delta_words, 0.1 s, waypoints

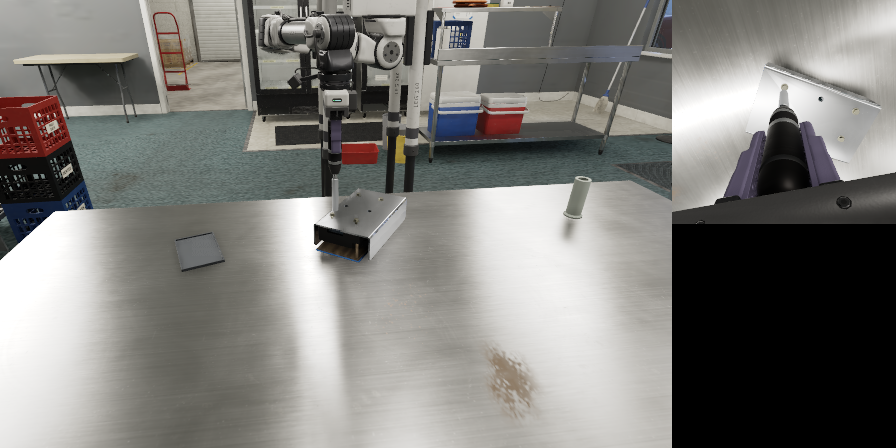R -3 267 870, 0 100 0, -7 0 100, 31. Base. Camera 520, 0 47 88, 100 1 0

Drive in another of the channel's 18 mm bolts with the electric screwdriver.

R left 3 down 1 away 1 tipaway 1 close 29 B500500500
